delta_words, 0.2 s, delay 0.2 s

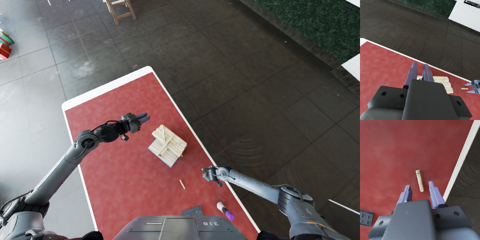R 205 1007 -41, 0 100 0, 64 0 77, 46. L -190 626 264, 60 53 60, 71 0 -71, 17. Base. Head 0 69. Camera 1048, 0 93 36, 100 0 0

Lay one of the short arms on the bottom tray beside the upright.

R left 1 down 25 away 3 tipaway 0 close 20 L right 0 B500500500 E501500
